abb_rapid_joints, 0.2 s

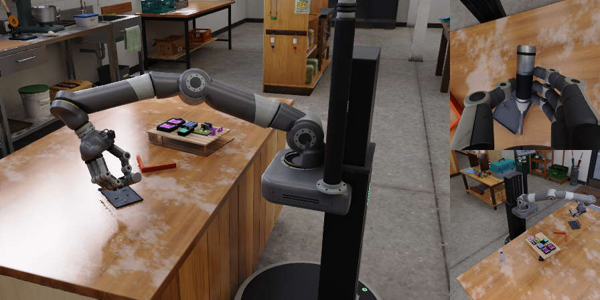R joints -14 62 36 43 -71 141 -94, 579 306 101, -54 -8 -84, 14 97 -19, 28, tips 0 -28 176, 30 24 177, 0 23 178, -30 22 178. Torso joints 588. Base. Camera -206 1396 751, 34 -86 -39, -93 -36 -2
MoveAbsJ [-13.6,62.5,35.6,43.5,-70.6,141.4,-94.4], vmax, fine, tool0;
g_MoveTo 27.5;
Set_thumb [0.0,-27.7,175.6];
Set_index [30.3,23.6,177.3];
Set_middle [0.0,23.2,177.6];
Set_ring [-30.3,22.5,177.7];
Set_torso [587.9];
Set_base [0.0,0.0,0.0];

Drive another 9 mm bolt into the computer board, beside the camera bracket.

MoveAbsJ [-13.6,61.7,35.3,43.6,-70.9,142.4,-95.2], vmax, fine, tool0;
g_MoveTo 13.0;
Set_thumb [0.0,-1.7,165.6];
Set_index [30.3,10.3,173.2];
Set_middle [0.0,10.0,173.4];
Set_ring [-30.3,7.7,171.9];
